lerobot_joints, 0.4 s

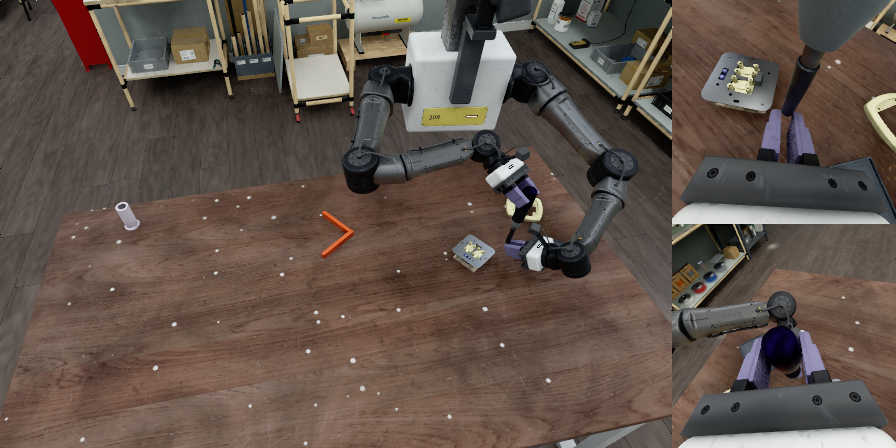R joints 84 18 -80 118 31 -68 -114, 502 101 1016, 69 58 -43, 64 -77 0, 37. L joints 73 32 -88 71 -41 89 -103, 516 115 819, -62 -62 -48, -71 71 0, 12. Torso joints 212. Base. Camera 1288 -386 1824, -66 -1 -75, 1 100 -2
{"right_j1.pos": 83.7, "right_j2.pos": 18.1, "right_j3.pos": -80.0, "right_j4.pos": 118.1, "right_j5.pos": 31.2, "right_j6.pos": -67.6, "right_j7.pos": -113.5, "right_grip.pos": 39, "left_j1.pos": 72.8, "left_j2.pos": 31.6, "left_j3.pos": -87.8, "left_j4.pos": 70.8, "left_j5.pos": -40.5, "left_j6.pos": 88.9, "left_j7.pos": -102.5, "left_grip.pos": 12, "t1.pos": 212.5, "forward.pos": 0.0, "left.pos": 0.0, "turn_left.pos": 0.0}

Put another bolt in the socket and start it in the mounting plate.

{"right_j1.pos": 83.8, "right_j2.pos": 19.7, "right_j3.pos": -79.8, "right_j4.pos": 120.1, "right_j5.pos": 31.5, "right_j6.pos": -68.0, "right_j7.pos": -113.3, "right_grip.pos": 29, "left_j1.pos": 72.7, "left_j2.pos": 31.7, "left_j3.pos": -87.8, "left_j4.pos": 70.5, "left_j5.pos": -40.5, "left_j6.pos": 88.9, "left_j7.pos": -102.6, "left_grip.pos": 12, "t1.pos": 212.6, "forward.pos": -0.1, "left.pos": 0.0, "turn_left.pos": 0.0}
